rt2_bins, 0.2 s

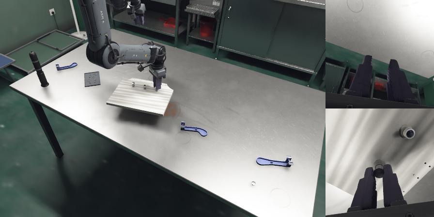R 329 -75 118, 0 0 -100, -7 100 0, 16. L 386 305 318, 27 33 -91, -76 65 0, 27. Base. Camera -92 -1013 900, 32 66 -68, 90 -43 1

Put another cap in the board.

0 128 128 127 128 128 128 255 128 128 128 128 128 128 183 128 128 128
